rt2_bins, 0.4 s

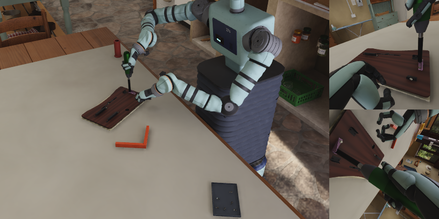R 582 -212 166, 76 -44 -49, 40 90 -18, 0, tips 57 80 66, 17 30 72, 4 21 57. L 528 -61 41, -11 -50 -86, -98 21 1, 4, tips 15 -27 90, 15 -51 92, 6 -36 62. Base. Camera 1109 1196 1003, -39 -70 -59, -87 48 0

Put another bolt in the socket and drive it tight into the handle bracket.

0 128 128 125 128 128 128 255 128 128 128 128 128 128 128 128 128 128 128 128 128 128 128 242 128 128 128 128 128 128 128 128 128 128 128 128
